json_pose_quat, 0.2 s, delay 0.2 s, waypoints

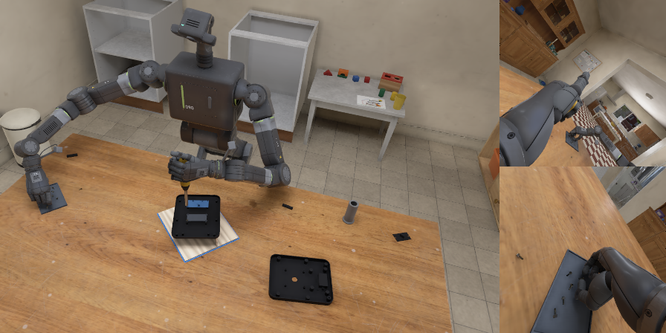R 509 -467 8, 0 0 -100, 71 71 0, 4, tips 17 33 107, 18 61 108, 7 44 74, -10 40 66, -21 39 59. L 453 44 343, -19 -97 12, -97 17 -16, 0, tips 66 -95 79, 21 -45 80, 5 -41 77, -11 -41 76, -29 -47 75. Base. Camera 1317 509 1126, -75 -17 -65, -28 96 7
{"right": {"position": [0.509, -0.467, 0.008], "rotation": [0.000, -0.382, -0.924, -0.001], "gripper": 0.004, "thumb": [0.017, 0.033, 0.107], "index": [0.018, 0.061, 0.108], "middle": [0.007, 0.044, 0.074], "ring": [-0.010, 0.040, 0.066], "little": [-0.021, 0.039, 0.059]}, "left": {"position": [0.453, 0.044, 0.343], "rotation": [0.538, 0.380, -0.544, 0.520], "gripper": 0.000, "thumb": [0.066, -0.095, 0.079], "index": [0.021, -0.045, 0.080], "middle": [0.005, -0.041, 0.077], "ring": [-0.011, -0.041, 0.076], "little": [-0.029, -0.047, 0.075]}, "base": [0.000, 0.000, 0.000]}

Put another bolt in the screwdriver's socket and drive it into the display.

{"right": {"position": [0.509, -0.467, -0.004], "index": [0.018, 0.060, 0.108], "middle": [0.007, 0.044, 0.075], "ring": [-0.010, 0.040, 0.065], "little": [-0.022, 0.040, 0.059]}, "left": {"position": [0.453, 0.045, 0.343], "rotation": [0.537, 0.381, -0.545, 0.519], "thumb": [0.064, -0.096, 0.080], "index": [0.022, -0.046, 0.077], "middle": [0.005, -0.041, 0.073], "ring": [-0.011, -0.041, 0.072], "little": [-0.029, -0.047, 0.074]}}
